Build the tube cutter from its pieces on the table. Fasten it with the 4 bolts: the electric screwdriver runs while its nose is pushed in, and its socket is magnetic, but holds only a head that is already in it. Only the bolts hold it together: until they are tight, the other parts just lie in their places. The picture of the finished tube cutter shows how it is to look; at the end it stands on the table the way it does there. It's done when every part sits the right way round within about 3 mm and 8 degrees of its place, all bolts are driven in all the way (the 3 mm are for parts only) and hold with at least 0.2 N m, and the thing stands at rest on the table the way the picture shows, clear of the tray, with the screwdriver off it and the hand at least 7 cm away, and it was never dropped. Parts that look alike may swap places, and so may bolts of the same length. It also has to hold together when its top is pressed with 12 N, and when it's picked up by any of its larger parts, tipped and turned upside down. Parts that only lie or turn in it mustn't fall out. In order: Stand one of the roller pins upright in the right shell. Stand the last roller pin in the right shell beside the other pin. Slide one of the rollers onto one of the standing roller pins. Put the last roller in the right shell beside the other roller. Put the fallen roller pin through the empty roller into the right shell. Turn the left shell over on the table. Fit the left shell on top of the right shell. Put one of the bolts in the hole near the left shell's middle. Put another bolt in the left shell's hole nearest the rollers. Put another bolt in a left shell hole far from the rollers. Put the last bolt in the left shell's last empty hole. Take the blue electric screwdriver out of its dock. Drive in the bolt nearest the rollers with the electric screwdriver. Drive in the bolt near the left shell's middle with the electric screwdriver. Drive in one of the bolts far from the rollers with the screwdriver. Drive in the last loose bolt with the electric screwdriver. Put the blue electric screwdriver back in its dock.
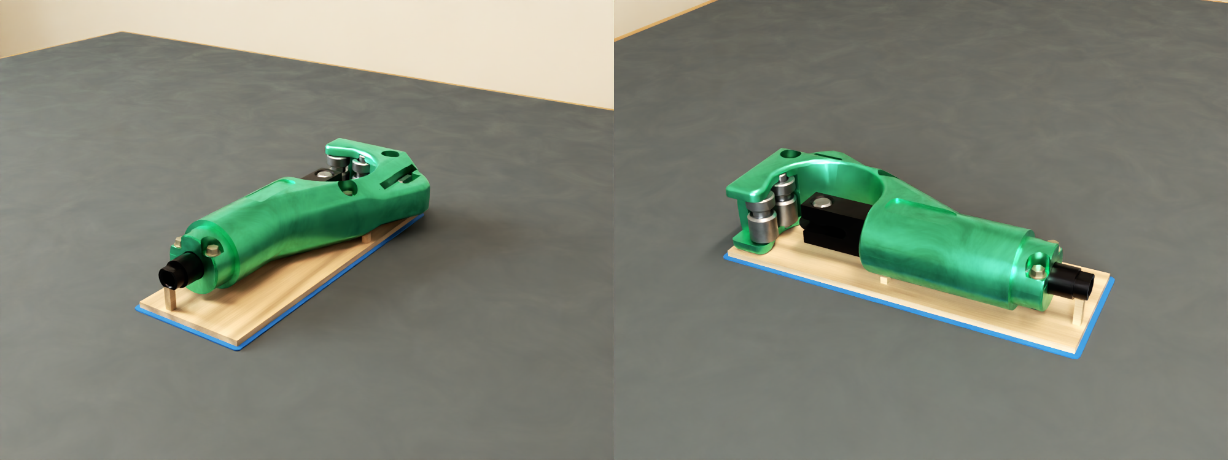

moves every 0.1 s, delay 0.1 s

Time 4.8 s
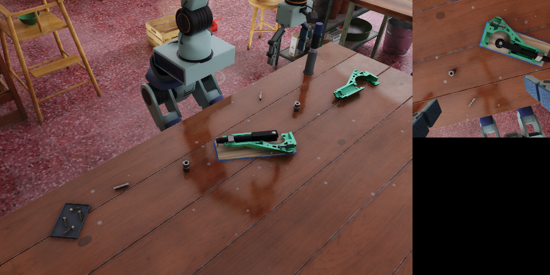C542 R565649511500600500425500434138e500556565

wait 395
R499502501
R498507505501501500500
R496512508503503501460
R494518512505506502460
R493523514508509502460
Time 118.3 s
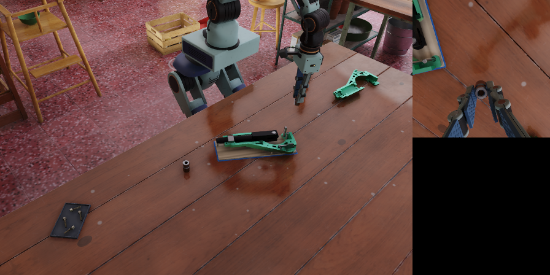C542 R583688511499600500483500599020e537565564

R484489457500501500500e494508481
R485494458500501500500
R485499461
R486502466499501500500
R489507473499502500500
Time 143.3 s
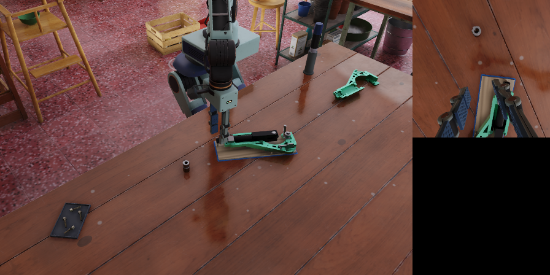C542 R504686458500600501447499585042e506581537

R457513485499492500500e476518488
R464514487499493500500
R469516489499494501500
R477518491499494501500
R486518495499496500500
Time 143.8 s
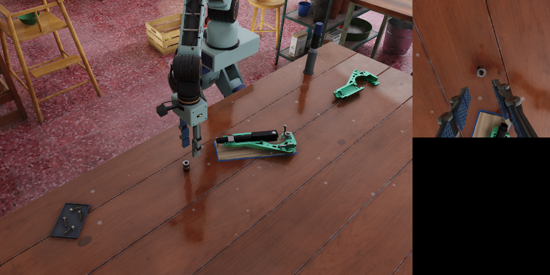C542 R487694452500600500437500578042e497589532

R492517498499498500500
R497513499
R500509499
R501504500
R500501500
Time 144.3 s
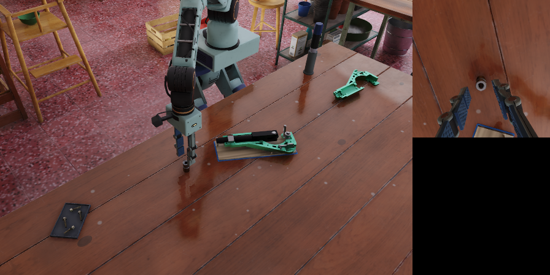C542 R484701450500600500435500576042e494594530

hold
hold
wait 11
R500502500500499500490
R500506500
R500510500501500500500
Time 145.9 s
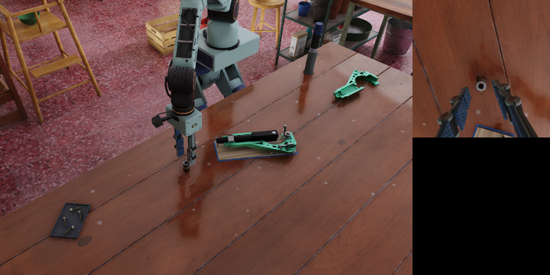C542 R484702450500600499434501575032e494594529

R500512500
R500512500
R500512501
R501510500
R501507499
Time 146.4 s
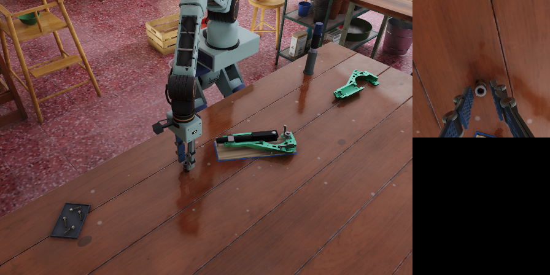C542 R484708450500600500434500575032e494597527

R500504499
hold
hold
R500500501500500500467
hold
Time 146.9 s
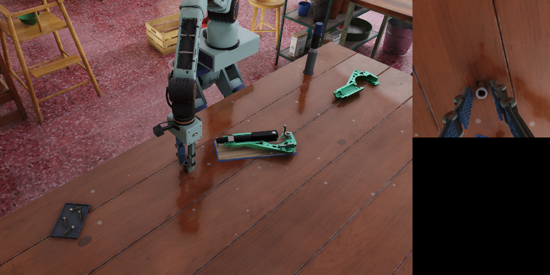C542 R484709450500600500434500575032e494598527

R500500500
hold
hold
hold
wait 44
R500496500
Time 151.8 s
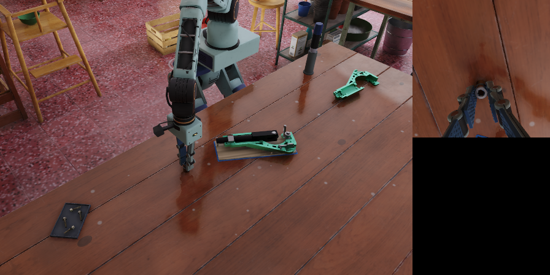C542 R484709450500600500434500575020e494598527

R501489500
R506480502500498500500
R512474504500495500500
R522472508500492500500
R532474513500490500500
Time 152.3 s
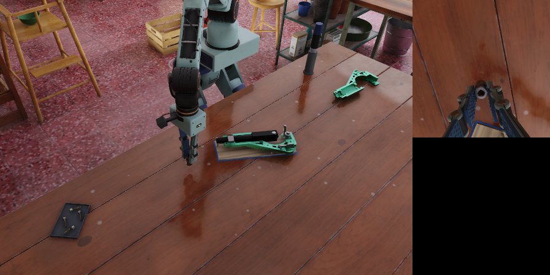C542 R487700451500600500431500572020e496593530

R539477516500489500500e513476517
R542479518501489500500
R544482520501490500500
R546485520501491500500
R547487521501491500500
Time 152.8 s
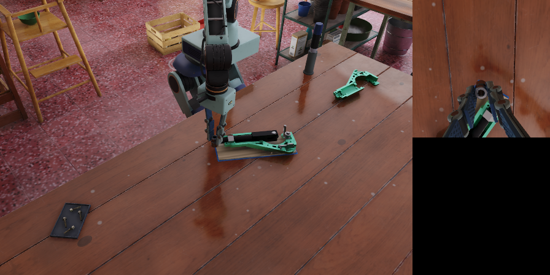C542 R509689461500600500418500557020e504580539

R546489521501490500500
R545491521500490499500e512488513
R545493520500490499500
R544495520501491500500
R548495521501490500500
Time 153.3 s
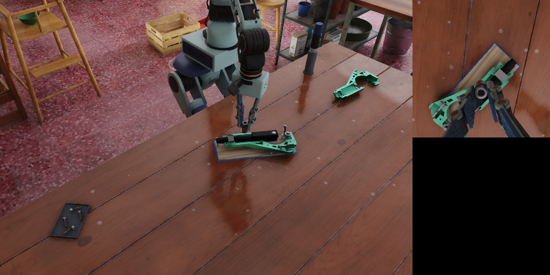C542 R534684472500600499409500541020e512573546

R547496522500490500500
R546497522500490499500
R542501519501491499500
R539504517501491500500e510501498
R534508515500491500500
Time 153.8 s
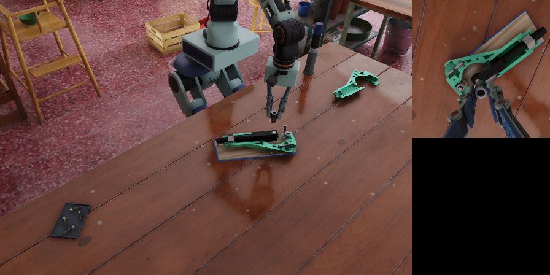C542 R558683483500600500403500524020e521570550

R529511513500492499500
R520514509500494499500
R512516505500496499500
R505514503
R501510500500499500500
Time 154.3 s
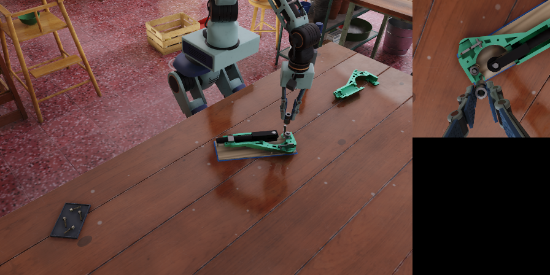C542 R570690488500600500401500513020e526572548

R500505500
R500502500
hold
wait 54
R499500500
R498502501
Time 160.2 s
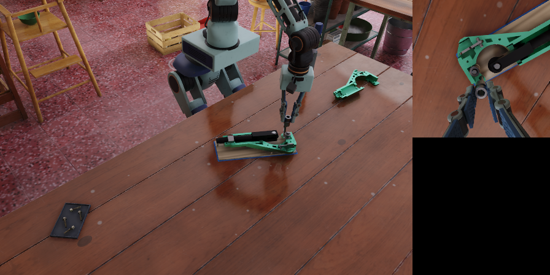C542 R570692488500600500401500512020e526573547

R498504502
R498504501500500499500
R499504501
hold
R500502500
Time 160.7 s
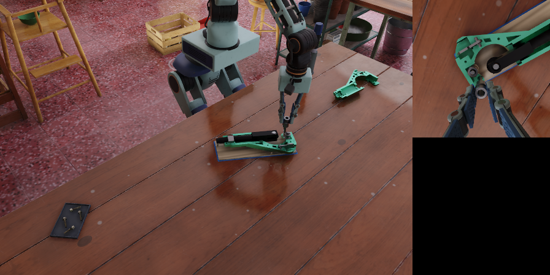C542 R569694489501600500401501512020e526573546

R500502499
R500502499
R500502500
R500503500
R500504500
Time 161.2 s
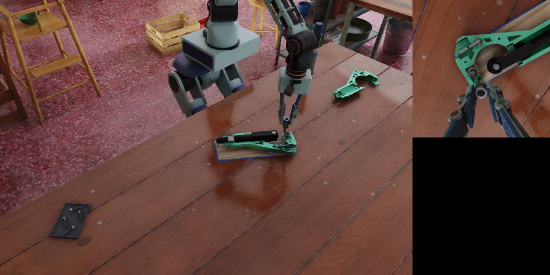C542 R569695489501600500401501512020e526573546

R500505500
R500506500
R500507500
R501507500
R501505500
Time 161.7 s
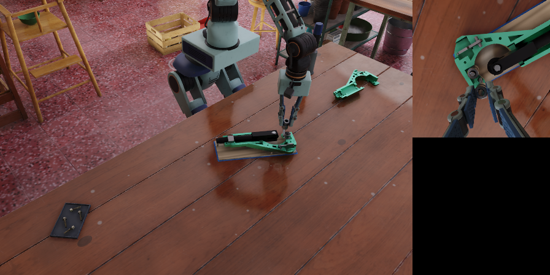C542 R569697489501600500401501512020e526574545

R501505499
R501505499
R501505500
R501505500
R501505500
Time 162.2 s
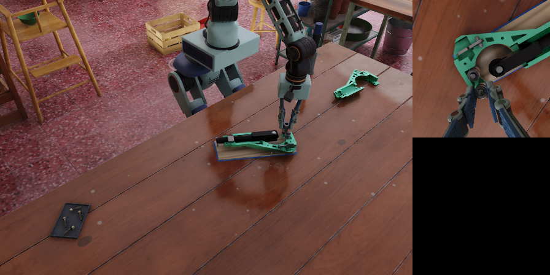C542 R570700488501600500401501512020e527576543

R501505500
R500505500
R499505500
R499505500
R500505500
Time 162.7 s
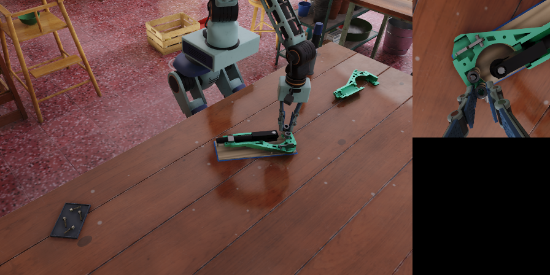C542 R570703489501600500401501512020e528577542

R500504500
R500503500
hold
hold
hold
